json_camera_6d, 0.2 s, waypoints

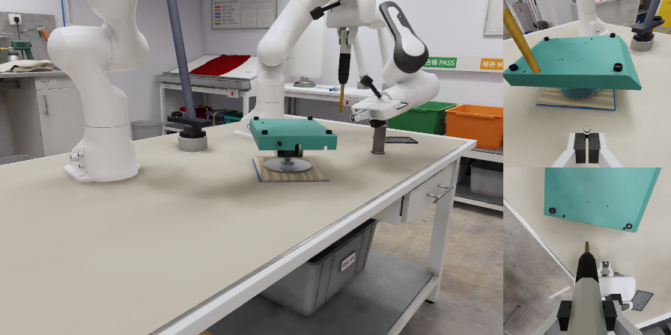R 260 -349 1142, -2 96 28, -28 -27 92, 28. L 322 -154 1282, -91 39 -14, -23 -18 96, 2. Camera 345, 2 -96 -28
{"right": {"position": [0.260, -0.349, 1.142], "rotation": [-0.960, 0.060, -0.274, -0.280, -0.271, 0.921], "gripper": 0.028}, "left": {"position": [0.322, -0.154, 1.282], "rotation": [-0.346, -0.904, -0.252, -0.226, -0.180, 0.957], "gripper": 0.002}}

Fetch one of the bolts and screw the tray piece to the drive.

{"right": {"position": [0.260, -0.349, 1.142], "rotation": [-0.960, 0.060, -0.274, -0.279, -0.271, 0.921], "gripper": 0.000}, "left": {"position": [0.311, -0.133, 1.239], "rotation": [-0.204, -0.934, -0.294, -0.260, -0.238, 0.936], "gripper": 0.005}}
